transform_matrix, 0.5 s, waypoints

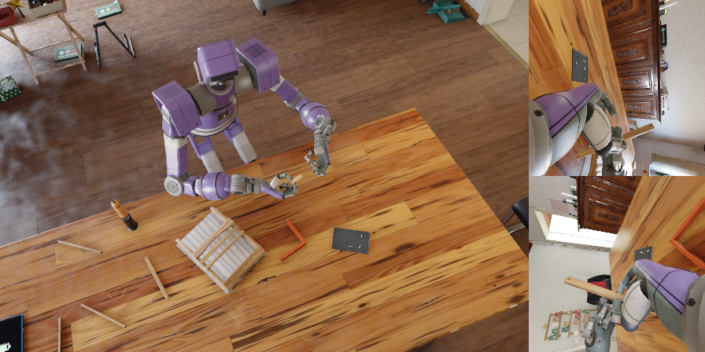R 492 54 993, 11 96 24, 87 2 -49, 2, tips 17 34 106, 18 58 107, 6 45 63, -10 43 56. L 500 121 1022, 17 -96 21, -85 -4 53, 12, tips 17 -28 106, 18 -67 108, 6 -43 74, -10 -40 66. Base. Camera 1191 -459 2397, -47 26 -84, 57 82 -7
right matrix: 0.478 0.871 0.112 0.492 -0.262 0.019 0.965 0.054 0.839 -0.490 0.237 0.993; gripper: 0.002; thumb: 0.017 0.034 0.106; index: 0.018 0.058 0.107; middle: 0.006 0.045 0.063; ring: -0.010 0.043 0.056
left matrix: 0.498 -0.850 0.171 0.500 0.267 -0.037 -0.963 0.121 0.825 0.525 0.209 1.022; gripper: 0.012; thumb: 0.017 -0.028 0.106; index: 0.018 -0.067 0.108; middle: 0.006 -0.043 0.074; ring: -0.010 -0.040 0.066
base: 0.000 0.000 0.000

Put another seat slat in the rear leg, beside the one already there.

right matrix: 0.468 0.856 -0.217 0.501 0.271 0.095 0.958 -0.068 0.841 -0.508 -0.188 0.949; gripper: 0.000; thumb: 0.018 0.040 0.103; index: 0.020 0.051 0.104; ring: -0.010 0.042 0.057
left matrix: 0.345 -0.938 -0.022 0.495 -0.262 -0.074 -0.962 0.175 0.901 0.338 -0.271 1.023; gripper: 0.013; index: 0.017 -0.067 0.108; middle: 0.006 -0.044 0.075
